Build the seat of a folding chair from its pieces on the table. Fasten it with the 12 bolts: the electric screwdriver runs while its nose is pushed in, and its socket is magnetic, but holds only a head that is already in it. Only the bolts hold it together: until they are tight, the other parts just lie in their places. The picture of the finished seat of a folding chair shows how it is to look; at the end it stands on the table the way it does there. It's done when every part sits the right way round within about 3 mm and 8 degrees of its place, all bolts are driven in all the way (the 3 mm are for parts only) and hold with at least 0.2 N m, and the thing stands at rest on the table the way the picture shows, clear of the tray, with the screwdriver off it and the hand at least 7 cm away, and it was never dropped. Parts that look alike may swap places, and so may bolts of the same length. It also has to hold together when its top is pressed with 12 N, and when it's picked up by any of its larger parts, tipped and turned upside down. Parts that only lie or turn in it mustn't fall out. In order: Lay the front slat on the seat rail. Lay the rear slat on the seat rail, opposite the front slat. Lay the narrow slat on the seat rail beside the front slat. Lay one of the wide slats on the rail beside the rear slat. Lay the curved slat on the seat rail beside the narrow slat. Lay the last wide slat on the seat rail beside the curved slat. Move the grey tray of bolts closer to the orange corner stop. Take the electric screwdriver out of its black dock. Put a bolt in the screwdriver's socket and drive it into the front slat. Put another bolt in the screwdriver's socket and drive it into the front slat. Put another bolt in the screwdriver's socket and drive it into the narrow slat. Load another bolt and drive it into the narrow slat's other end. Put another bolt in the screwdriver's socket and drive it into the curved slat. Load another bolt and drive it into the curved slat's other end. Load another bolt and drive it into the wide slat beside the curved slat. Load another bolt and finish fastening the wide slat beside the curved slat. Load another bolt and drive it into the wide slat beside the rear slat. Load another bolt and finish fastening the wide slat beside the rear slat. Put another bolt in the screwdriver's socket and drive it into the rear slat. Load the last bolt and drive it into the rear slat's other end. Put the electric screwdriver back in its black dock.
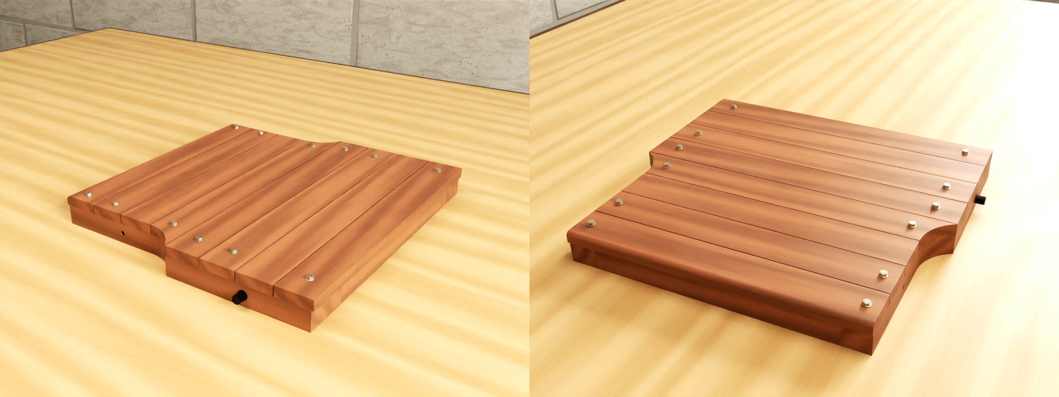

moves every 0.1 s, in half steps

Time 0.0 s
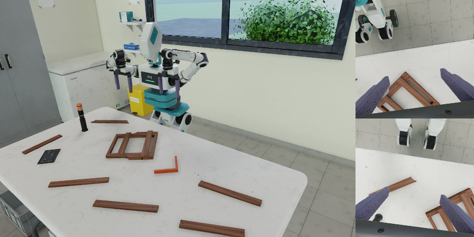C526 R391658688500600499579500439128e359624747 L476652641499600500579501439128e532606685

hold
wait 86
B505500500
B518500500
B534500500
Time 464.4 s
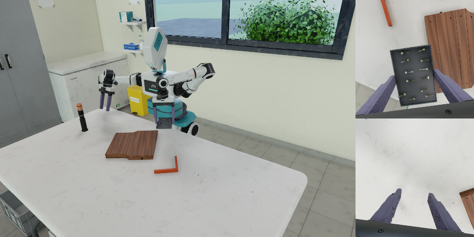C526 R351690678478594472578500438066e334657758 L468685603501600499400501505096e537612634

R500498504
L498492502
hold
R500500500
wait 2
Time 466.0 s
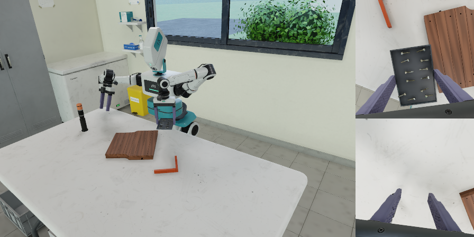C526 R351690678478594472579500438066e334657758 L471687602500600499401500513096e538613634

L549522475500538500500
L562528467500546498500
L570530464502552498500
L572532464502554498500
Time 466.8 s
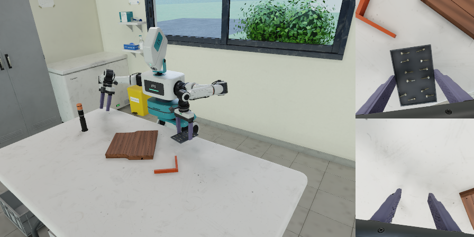C526 R351690678478594472579500438066e334657758 L500702587500600500439500579096e559641633

L568528468500548498500
L555522475500538498500
L537512484500526500500
L518502491500514500500
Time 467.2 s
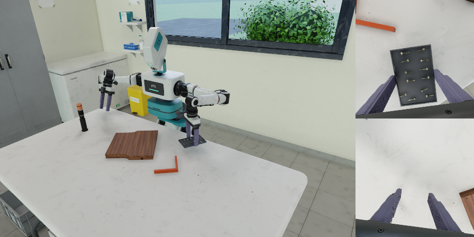C526 R351690678478594472579500438066e334657758 L510708582499600501461499592096e563657633

hold
L502492500
hold
hold
hold
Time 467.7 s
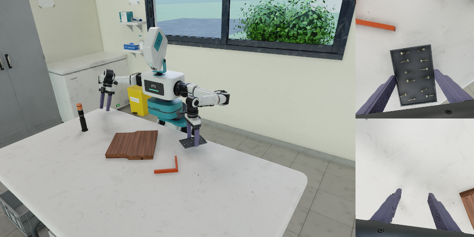C526 R351690678478594472579500438066e334657758 L511708582500600500462499592096e563658633

hold
hold
L500496502
L500506502
L502518502
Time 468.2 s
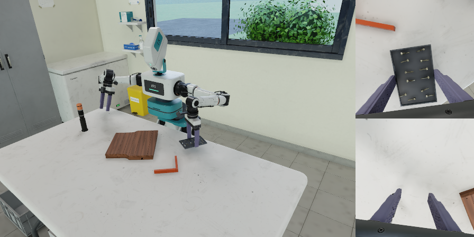C526 R351690678478594472579500438066e334657758 L511710582500600500462500592096e563660633

L504534502e500552502
L504542504
L502544504e502536506
L500534502e504512506
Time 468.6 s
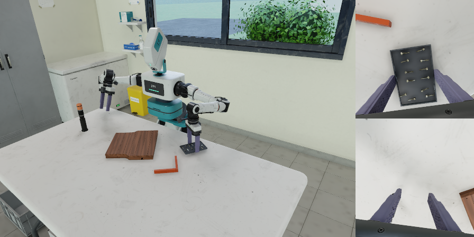C526 R351690678478594472579500438066e334657758 L512720582500600500462500592096e562671634

L500520502
R500500502 L498508502e502496502
L498502500
L500500500
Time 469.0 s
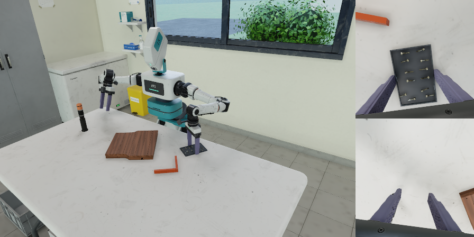C526 R351690678478594472579500438066e334657758 L511723582500600500462500592096e563671635

hold
L500504500500500500520
hold
hold
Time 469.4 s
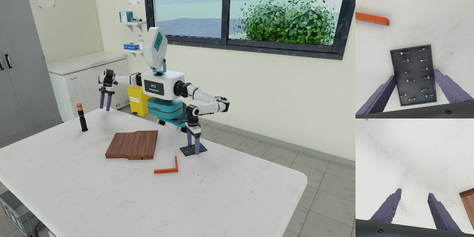C526 R351690678478594472579500438066e334657758 L511723582500600499462501592096e563671635

hold
hold
hold
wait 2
L500498502
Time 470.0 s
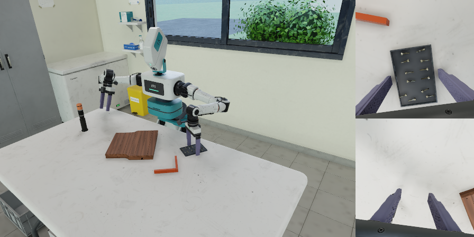C526 R351690678478594472579500438066e334657758 L511723582500600500462500592116e563671635

L502490502
L502474500
L502452500
L502430500
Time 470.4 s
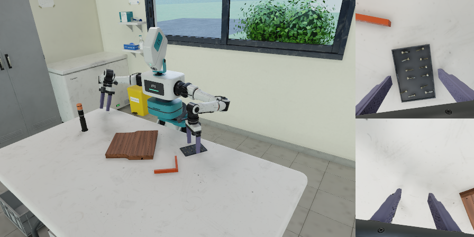C526 R351690678478594472579500438066e334657758 L512717582500600500462500592116e563669634

L500414502
L500416502
L500436500
L500462498
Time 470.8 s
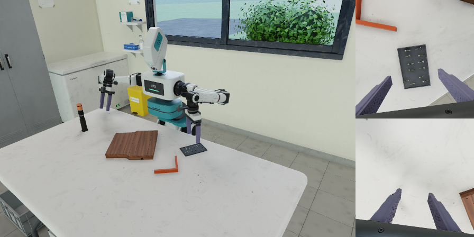C526 R351690678478594472579500438066e334657758 L512701582500600500462500592116e563655633

L500484500
hold
hold
hold
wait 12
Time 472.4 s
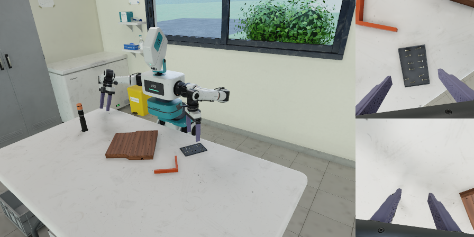C526 R351690678478594472579500438066e334657758 L512699582500600500462500592116e562653633

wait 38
R494500500
R480498497496500502500
R458494496492500506510
R432488494489500509500
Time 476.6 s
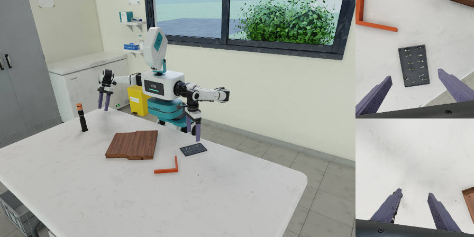C526 R346689678476592470579500438066e334657761 L512699582500600500462500592116e562653633

R414486493485498511500
R408486493483498513500
R418488496485500511500
R440490495489500509500
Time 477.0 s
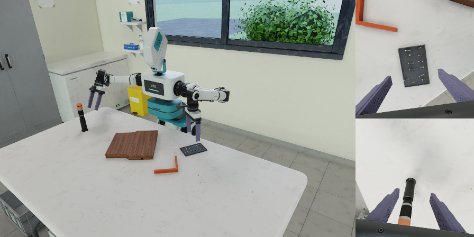C526 R328687676470586460579500439076e335659770 L512699582500600500462500592116e562654633

R464494496494500506500
R484498499
hold
hold
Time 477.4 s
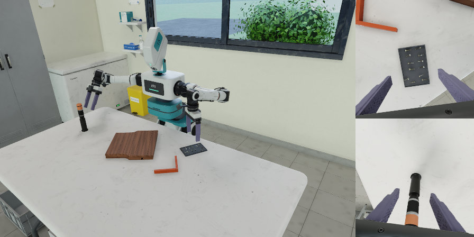C526 R323686676468585458579500439076e335660772 L512699582500600500462500592116e562653633

hold
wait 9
R498500498
R493502490
R487506479500500500490
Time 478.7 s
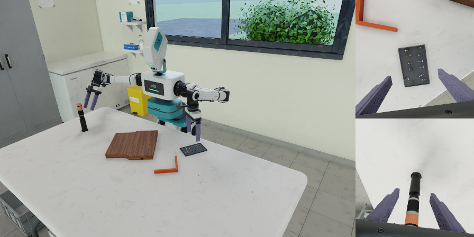C526 R322686675468584458579500439076e335660771 L512699582500600500462500592116e562653633

R478514465
R470518454500500500482
R468518452
R468516456
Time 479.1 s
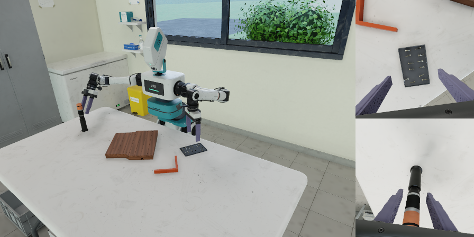C526 R316690665468585458579500439058e334661764 L512699582500600500462500592116e562653633

R470512462
R476510471
R483508479
R489504485
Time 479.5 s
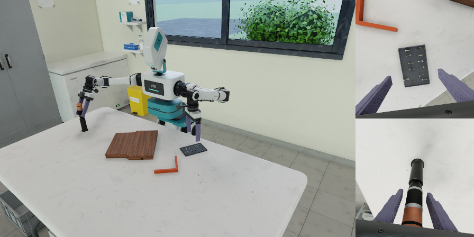C526 R311692659468585458579500439058e334662758 L512699582500600500462500592116e562653633

R494502494
hold
R500500500
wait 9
R500500500500500500460
R500500500500500500460
R500500500500500500460
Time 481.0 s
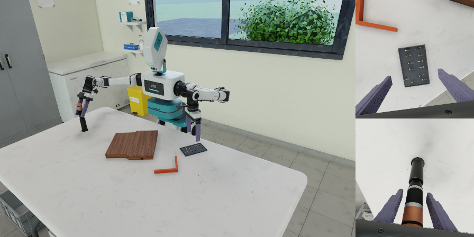C526 R310692659467585458579500439058e334662757 L512699582500600500462500592116e562653633

hold
hold
R500500500500500500460
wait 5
R502496498
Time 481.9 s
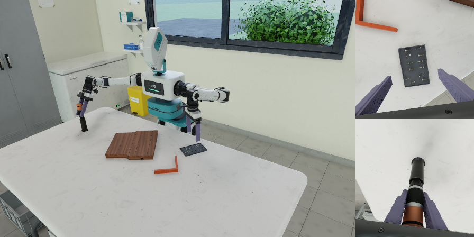C526 R310692659467584458579500439036e334662757 L512699582500600500462500592116e562653633

R500492498
R500478498
R500462498
R500446502
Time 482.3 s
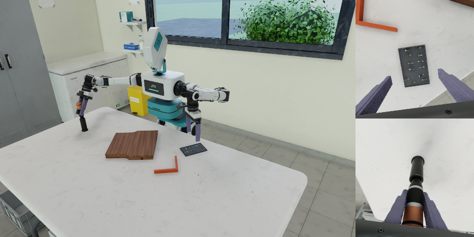C526 R310688658468585458579500439036e334660756 L512699582500600500462500592116e562653633

R500432502
R500420504
R502416504
R506420506
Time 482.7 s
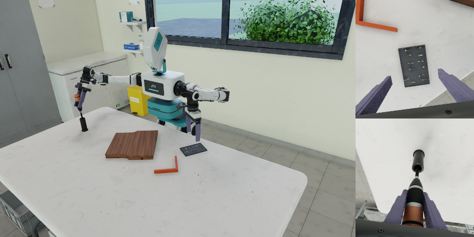C526 R310672659468585458579500439036e335653752 L512699582500600500462500592116e562653633

R508430508
R507448510
R505466510
R504482506
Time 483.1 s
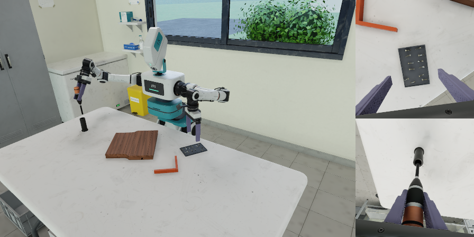C526 R312661661468585458579500439036e336648750 L512699582500600500462500592116e562653633

hold
hold
hold
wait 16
R508492498500498502500
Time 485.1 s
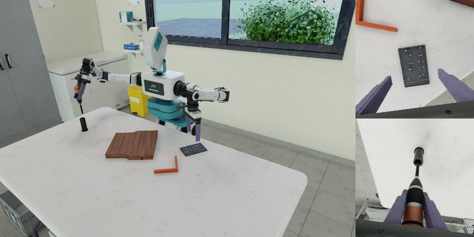C526 R312660661468585458579500439036e336647750 L512699582500600500462500592116e562653633

R520486493
R537476486500496500500
R553466481500492498500
R571456478500490500500e511468477
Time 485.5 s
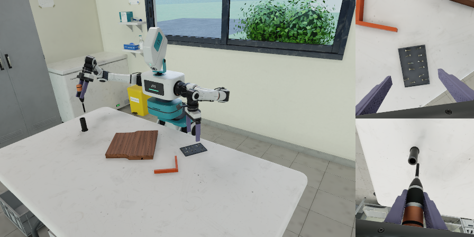C526 R319656658469584456581500442036e337645747 L512699582500600500462500592116e562653633

R585450474500488500500e517452477
R592448471500486500500e523446473 L500500500
R592450471500486500500e527446473
R590448471500486500500
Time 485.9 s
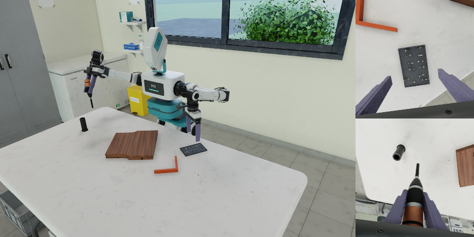C526 R339645652473584454587501450036e342634741 L512699582500600500462500592116e562653633

R588446471500486500500e534444472
R581450474498488500500
R569456480498490500500
R551468485
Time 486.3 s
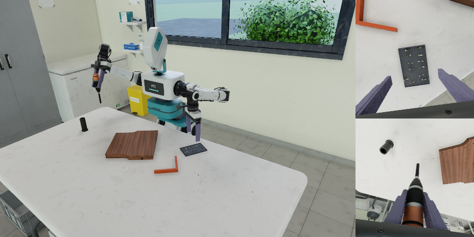C526 R356635647477584451591500458036e349624735 L512699582500600500462500592116e562653633

R533476488500496500500
R516486495500496500500
hold
R500498500
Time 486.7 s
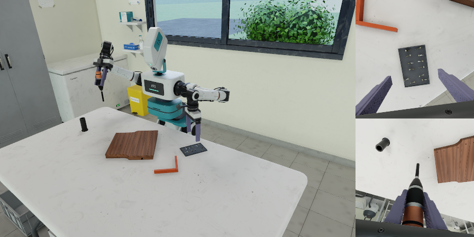C526 R360632645478584451592500460036e352621732 L512699582500600500462500592116e562653633

hold
hold
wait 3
B500500501
R504498496 L506500502 B500500508
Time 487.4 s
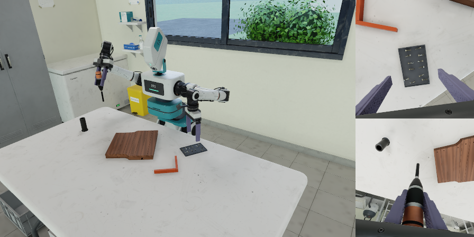C526 R361632645479584451592500460036e352621732 L512698583500600500462500592116e562653633

R515498487500496500500 L522500507500496500500 B500500521
R528498471500492500500 L543500512500492500500e508570506 B500500536
R538498462500490500500e521490475 L563576553525494485500e515550519 B500500549
R540498462500490502500 L549584565531496490500 B500500559
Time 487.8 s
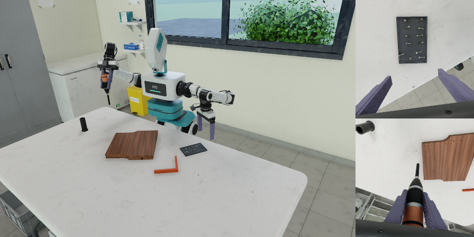C526 R379632627488585448597500477036e356621717 L536704594503600507448496585116e573663644

R538494470498490502500 L531572560522498499500 B500500566
R533500478498490500500 L510542535512500507500 B500500571
R525496485 L497516516504500506500 B500500572
R514498495500496500500 L497512510 B500500571
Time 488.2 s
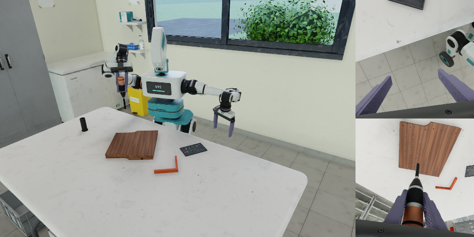C526 R411632607502584446600500504036e366619691 L565714621496599515431487571116e591670674

R506498500500498500500 B500500568
R494498504500502500500 L500494496 B500500561
R480498507498504500500 L503484490500500496500 B500500551
R467496510498506500500 L507476484499500490500 B500500539
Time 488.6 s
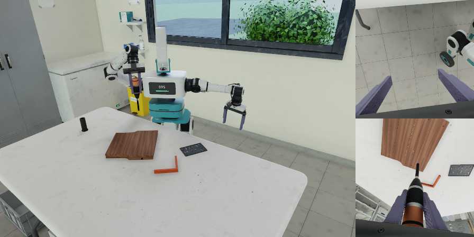C526 R431632600511584447598501521036e375619673 L584712638495599513419488558116e600669698

R455498514500508498500 L509470478499502486500 B500500526
R449498515502510498500 L510458466493500488500 B500500512
R447498515500512500500 L488414425470502496500
R455496516500510500500 L472434428476508501500
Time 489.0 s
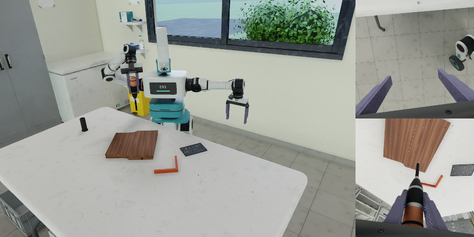C526 R425632602509584446599500516036e371621672 L586698630500600500418500557116e601661699

R469498512500506500500 L474480463492508502500
R488498505 L489508487e498480498
R498498502e500498502
R498498502500502500500 Le500492504
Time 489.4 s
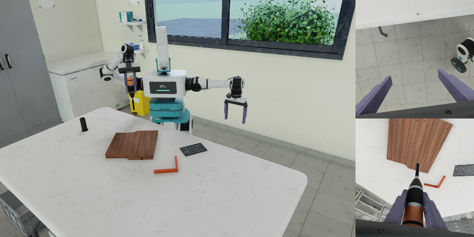C526 R422632603508584447599500514036e368620673 L584699628500600500419500559116e601655697

Re506504500
L498498498e500482504
Re506504500
R500498502 L500500500500500500500
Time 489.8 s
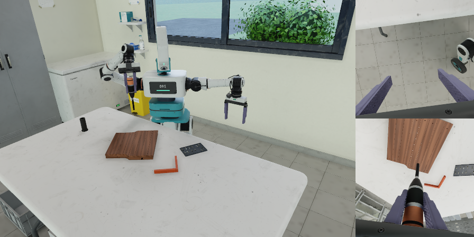C526 R422632603507584447599500514036e368620673 L583699628500600500419500559116e601653698

hold
R500496500500500500500
hold
hold
hold
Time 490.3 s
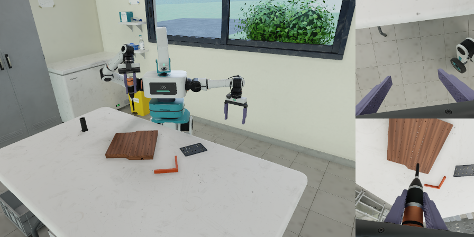C526 R422633603507584447599500514036e368621673 L584699628500600500419500559116e600654698

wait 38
L502502500
L508504494494500504500
L519506485485500509460
L533512474477498519460e500590508
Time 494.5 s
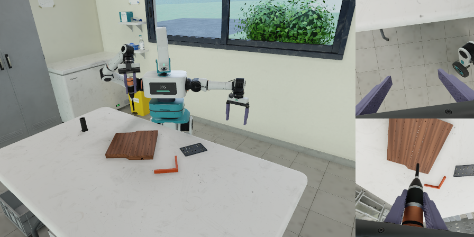C526 R422633603507584447599500514036e368621673 L586700625494600492419500559116e601661698

L542516464471500524460
L544518460467502524500e489580517
L534516458465506520460
L508514462472518509460
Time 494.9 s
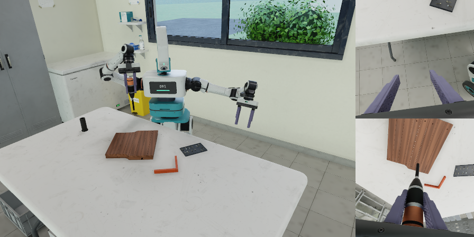C526 R422632603507584447599500514036e368620673 L594704617476592470422500562076e599679701

R500500500 L478512463480530497460
L448506465491538485460
L430504468495544478460
L425504472497546478474
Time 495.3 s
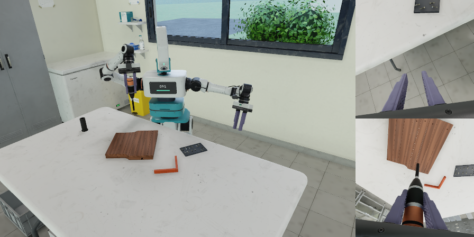C526 R422633603507584447599500514036e368621673 L582706610478593470445513582036e599675699

L425504476497546480500
L429502478499544482500e497338486
Re500502500 L431502476499544482500
L417508470499550482500
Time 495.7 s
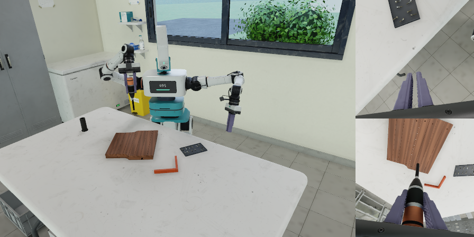C526 R422633603507584447599500514036e367620673 L567707605483596477477519595010e599645695

L413510469501552484500
L417500472501552484500
L419500476503554484500
L417500474503554486500
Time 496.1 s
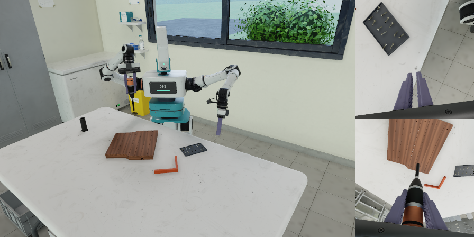C526 R422633603507584447599500514036e368621673 L550707598488598484519518597010e587628679

L417502470503552486500
L417502470505552486500
L417504470505554488500e432496430
L417506470505554490500
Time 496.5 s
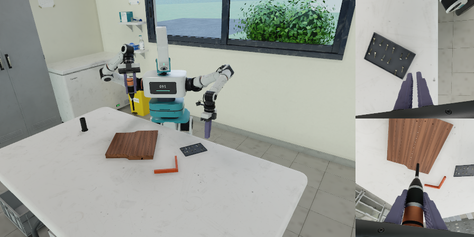C526 R422633603507584447599500514036e368621673 L532708592493599492557511582010e572623663

L417506472507552490500
L421502474507550490500
L429502476506546492500e441526449
L445502481504536496500e468550456
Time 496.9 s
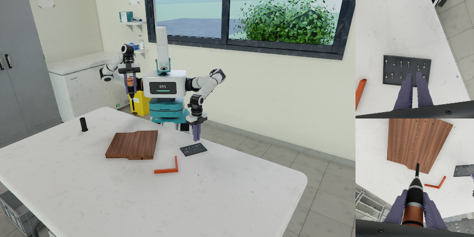C526 R422632603507584447599500514036e368621673 L515709586498600499583502556010e556626650

L465504486502524498500e490556469
L482500493502512498500e497538482
L494498498
hold
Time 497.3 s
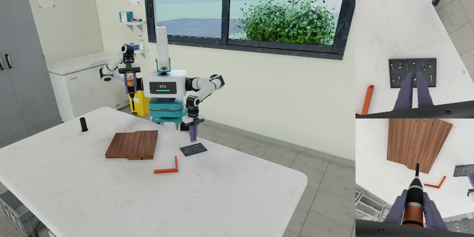C526 R422632603507584447599500514036e368621673 L512709585499600501587500549010e554634646

L500502500498500500500
hold
hold
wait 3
R500502502
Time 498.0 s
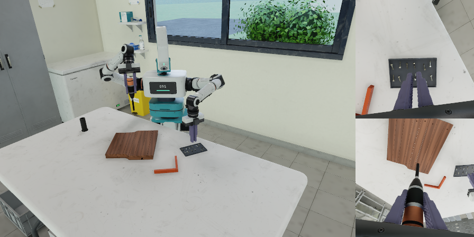C526 R422633603507584447599500514036e368621673 L512709585499600500587501549010e555634646

R500516502
R498532502
R498554502
R500562502
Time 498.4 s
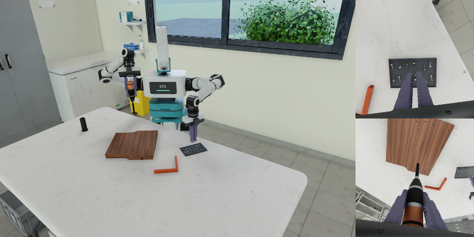C526 R422640603507584446599500514036e365625673 L512709585499600500587501549010e555634646

R500552502
R500532502
R500514502
R500502502
